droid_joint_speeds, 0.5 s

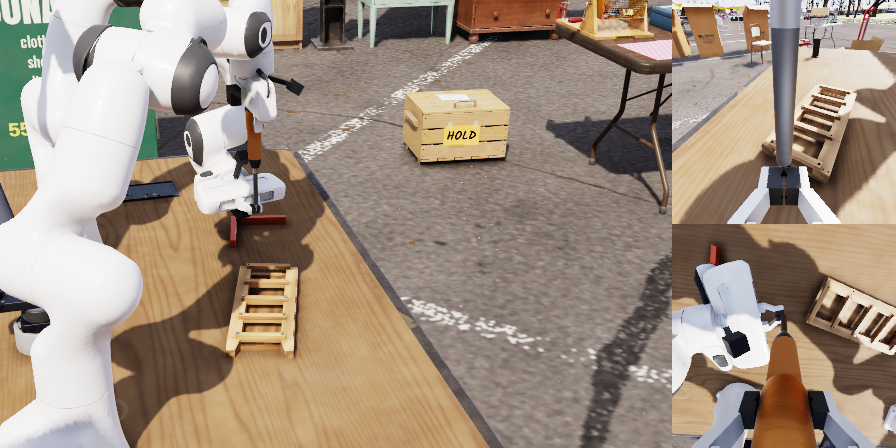R joints 43 31 17 78 -10 73 55, 454 230 325, 1 0 -100, 11 -99 0, 34. L joints -14 20 3 150 92 81 10, 452 241 123, 25 -96 -13, -97 -26 0, 2. Camera 111 -1511 940, 26 86 -43, 96 -28 2

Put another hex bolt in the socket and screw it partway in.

[-0.03, 0.00, 0.03, 0.01, -0.01, -0.01, -0.21, 1.00, 0.00, 0.00, 0.00, 0.00, 0.00, 0.00, 0.00, 1.00]
